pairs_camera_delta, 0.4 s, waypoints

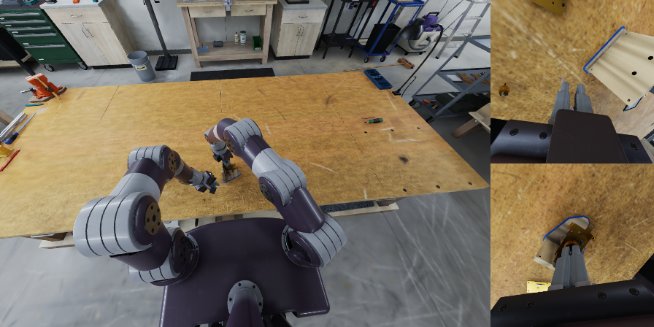R -98 0 883, 16 53 83, 74 49 -46, 3. L -158 115 869, 37 29 88, 69 -73 -4, 12. Base. Camera 853, 0 -54 -84

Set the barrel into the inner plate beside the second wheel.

R: position x=+5 y=+0 z=+0 rotation rx=+1.8 ry=-5.7 rz=+3.7 grip=-3 | L: position x=+0 y=+0 z=+0 | base forward=+0 left=+0 turn_left=+0.0
